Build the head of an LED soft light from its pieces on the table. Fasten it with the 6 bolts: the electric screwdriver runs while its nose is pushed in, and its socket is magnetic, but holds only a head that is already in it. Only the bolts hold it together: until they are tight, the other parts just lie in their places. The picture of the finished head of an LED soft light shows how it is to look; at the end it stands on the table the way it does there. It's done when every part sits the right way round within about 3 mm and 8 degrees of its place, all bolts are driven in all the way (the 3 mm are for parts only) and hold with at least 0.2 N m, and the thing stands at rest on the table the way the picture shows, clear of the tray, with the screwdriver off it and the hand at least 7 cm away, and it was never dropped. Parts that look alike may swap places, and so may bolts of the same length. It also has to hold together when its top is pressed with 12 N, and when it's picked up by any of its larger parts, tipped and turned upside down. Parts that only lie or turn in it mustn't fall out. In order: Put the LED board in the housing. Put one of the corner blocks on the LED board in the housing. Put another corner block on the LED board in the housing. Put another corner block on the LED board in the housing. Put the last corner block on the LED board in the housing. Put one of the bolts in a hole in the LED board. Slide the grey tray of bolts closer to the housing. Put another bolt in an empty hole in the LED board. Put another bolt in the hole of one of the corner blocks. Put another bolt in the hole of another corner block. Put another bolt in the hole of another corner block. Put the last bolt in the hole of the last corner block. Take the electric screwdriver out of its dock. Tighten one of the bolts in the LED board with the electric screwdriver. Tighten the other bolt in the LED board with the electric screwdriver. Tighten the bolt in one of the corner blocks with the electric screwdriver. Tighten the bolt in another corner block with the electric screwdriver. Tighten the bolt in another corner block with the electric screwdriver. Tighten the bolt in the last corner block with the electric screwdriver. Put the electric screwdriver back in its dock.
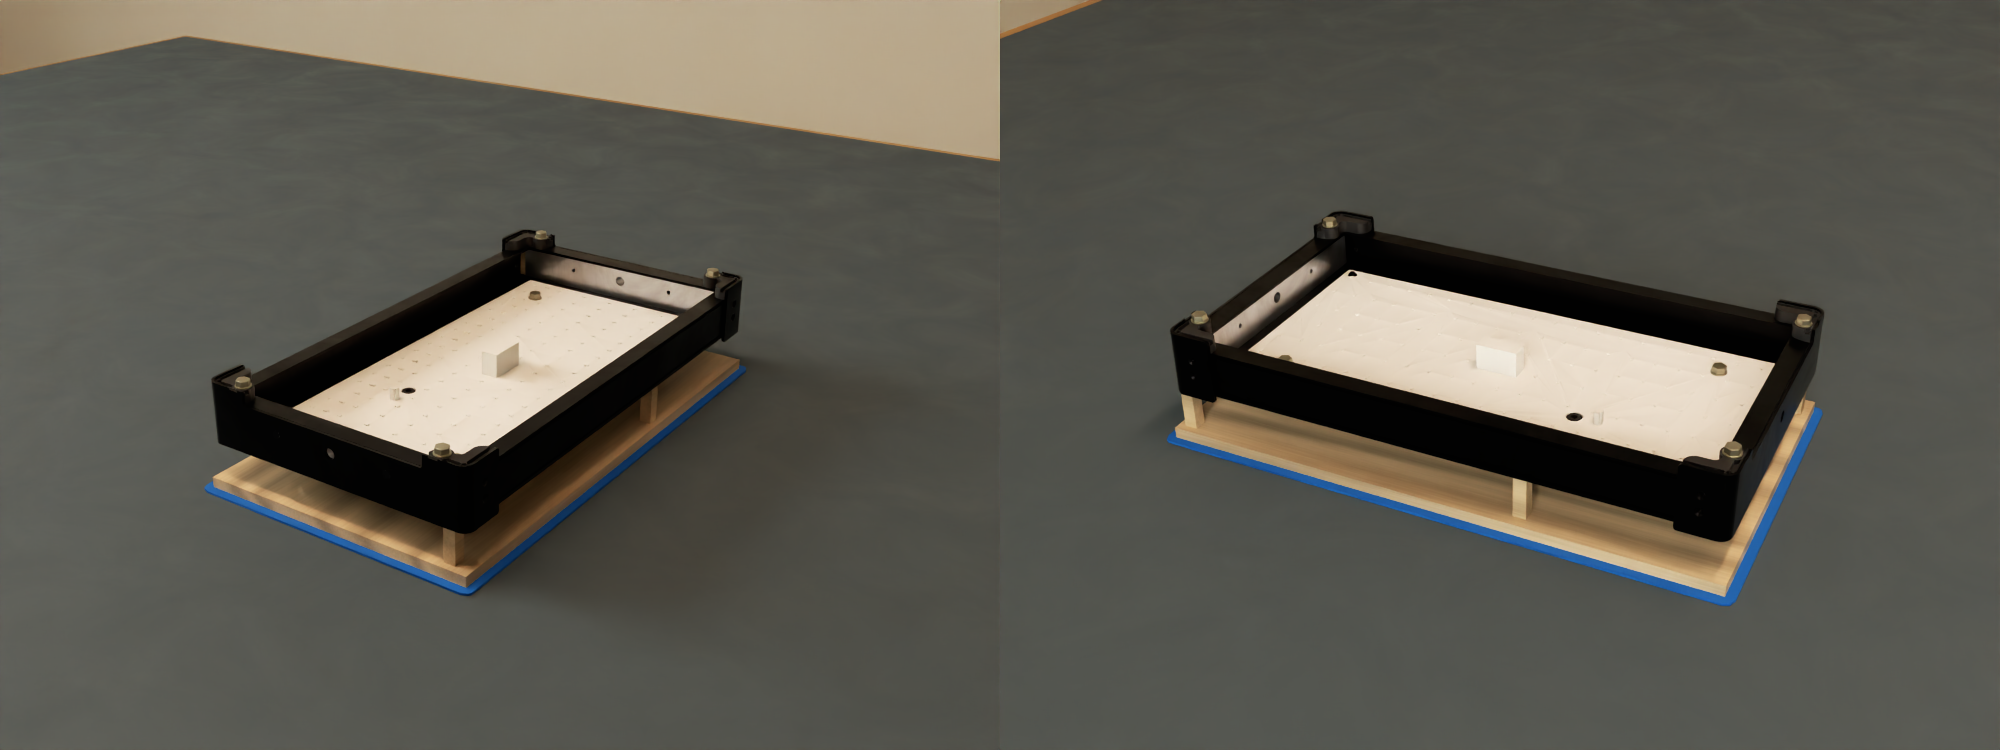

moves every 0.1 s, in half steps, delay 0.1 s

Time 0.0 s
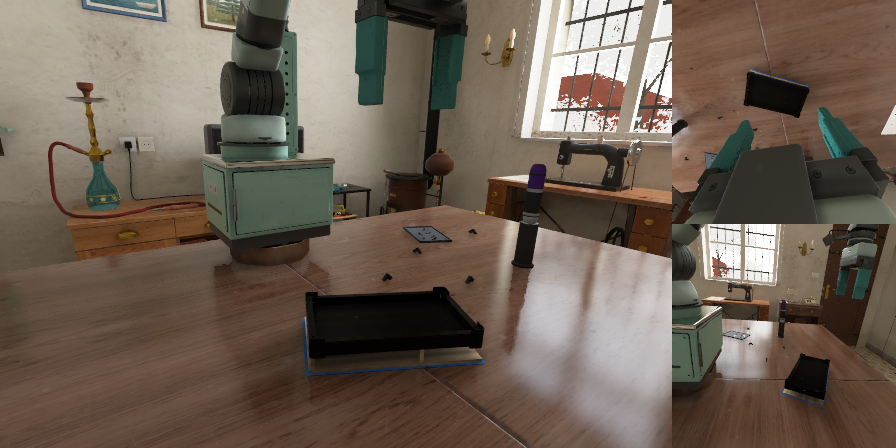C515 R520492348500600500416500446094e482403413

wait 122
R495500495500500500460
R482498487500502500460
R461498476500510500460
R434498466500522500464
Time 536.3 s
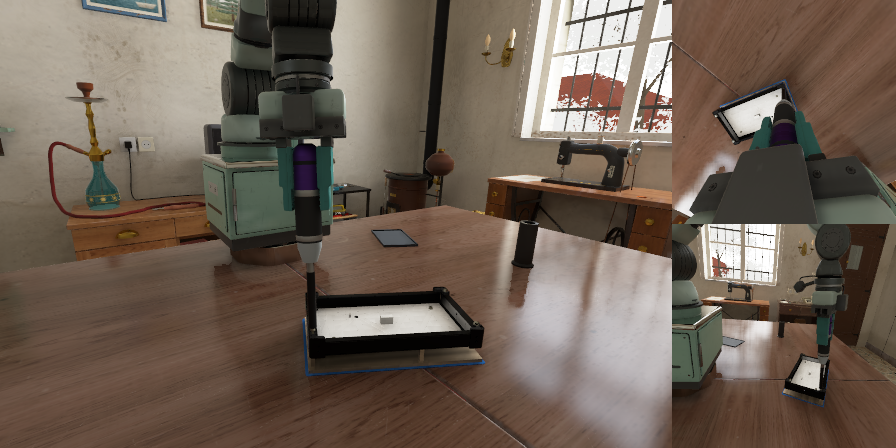C515 R493522354504599490400505509032e477402412

R500498500
hold
hold
hold
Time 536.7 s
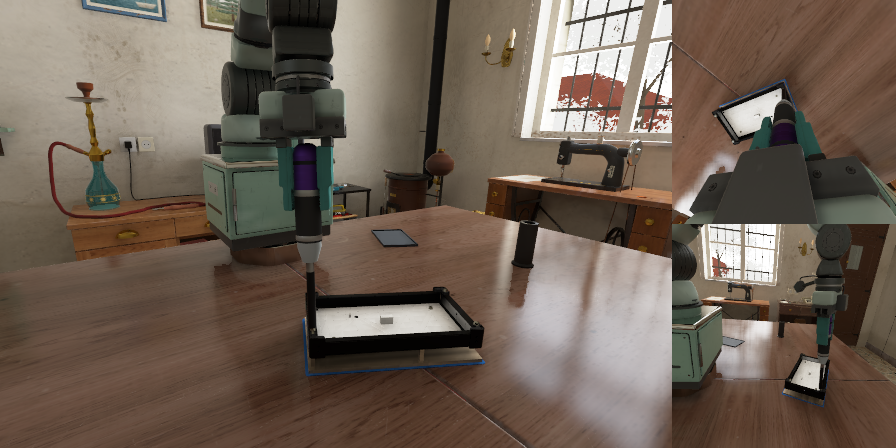C515 R493522354504599490400505509032e477402412

hold
hold
hold
hold
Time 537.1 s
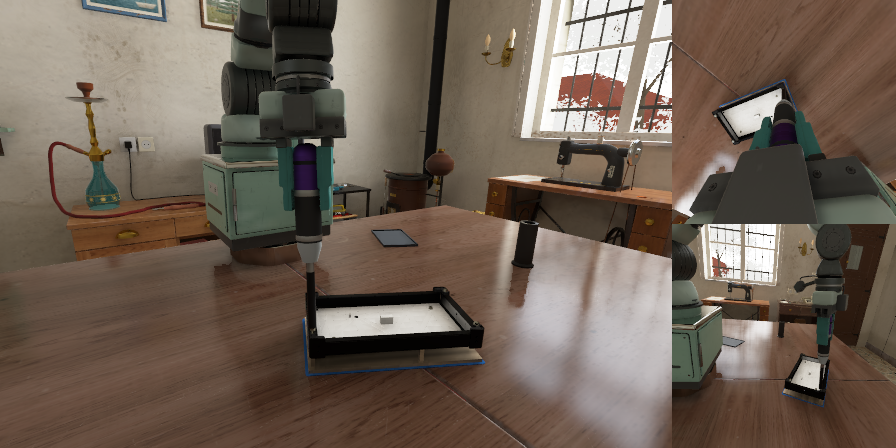C515 R493522354504599490400505509032e477402412

hold
hold
hold
hold
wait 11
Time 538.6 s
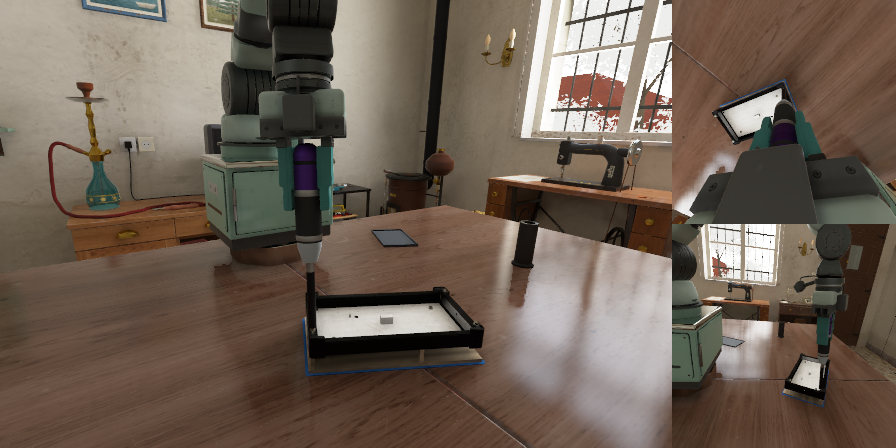C515 R493522354504599490400505509032e477402412

hold
hold
hold
hold
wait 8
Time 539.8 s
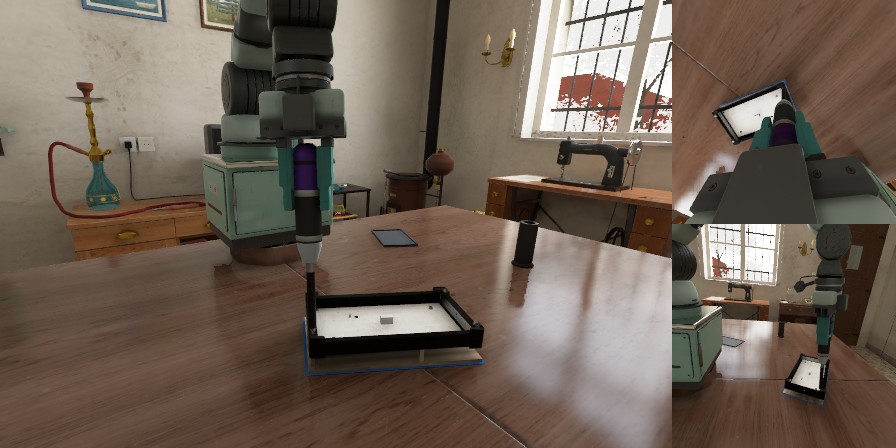C515 R493522354504599490400505509032e477402412

hold
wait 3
R500494500
R500488500
R500484500
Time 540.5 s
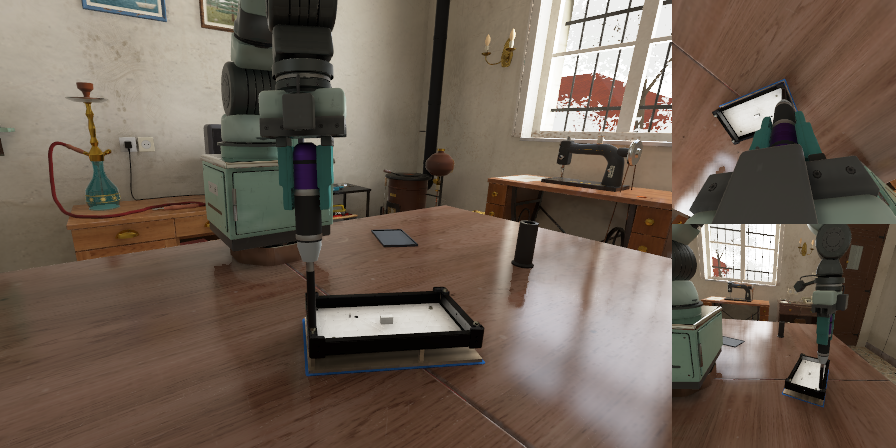C515 R493521354504599490400505509032e477402412

R500484500
R501490496502500500500
R502494488506500503500
R504498484506500503500
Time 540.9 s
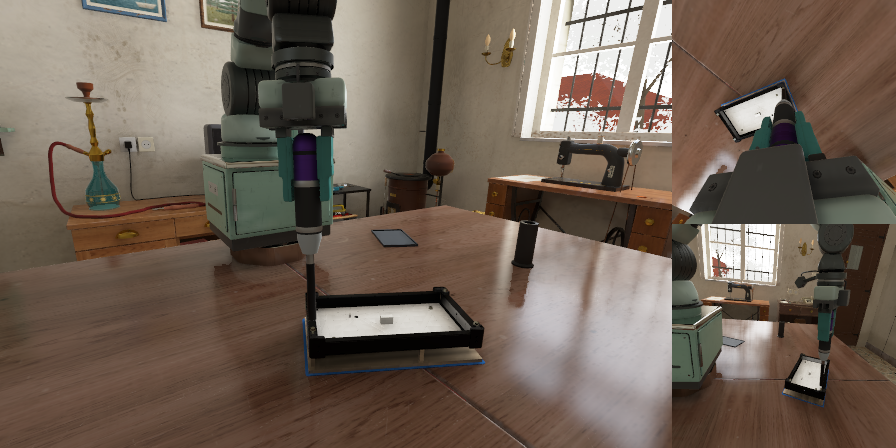C515 R493519354504600491400504509032e477401413

R504498484506500503500
R502498486506500501500
R502498484508500503500
R502500484508500503500
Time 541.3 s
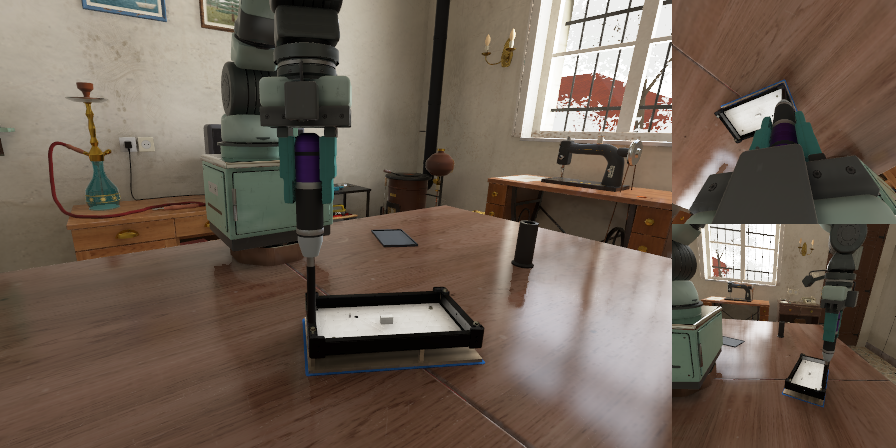C515 R494519350502600496400502509032e478403410

R504500484506500503500
R501500490
hold
hold
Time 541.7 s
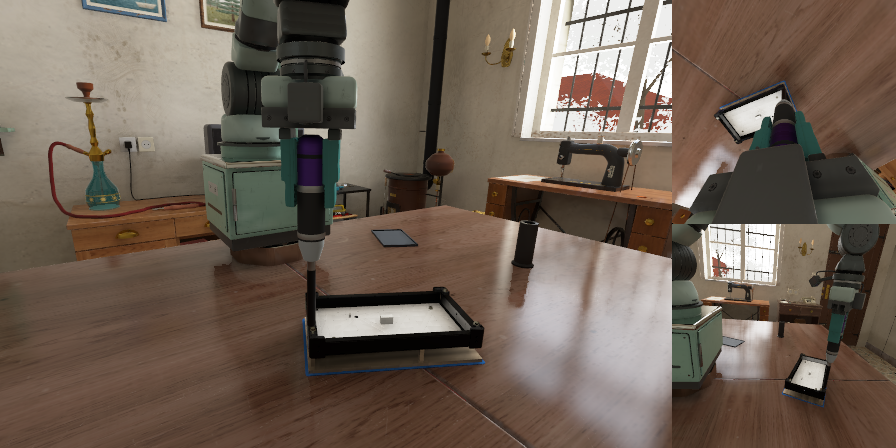C515 R494519348500600499400500509032e480406407

hold
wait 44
R500498500502500500500
R501502504
R501504506502500498500
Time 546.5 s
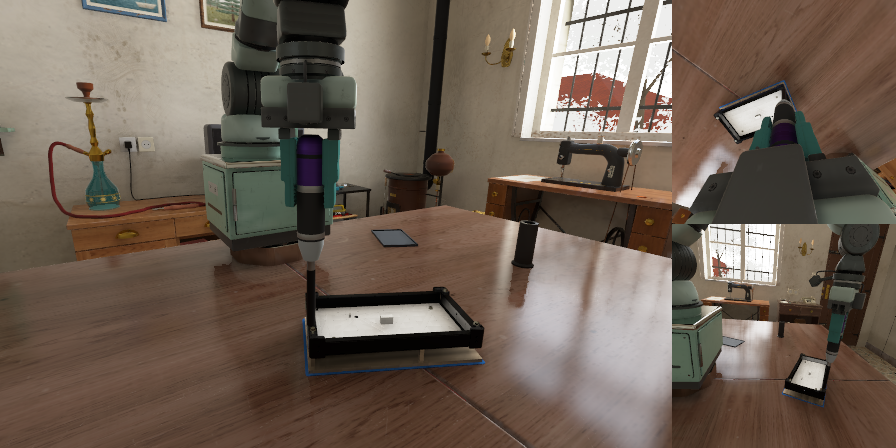C515 R494519348500600500400500509032e480406407

R503506508502500498500
hold
hold
R500498500
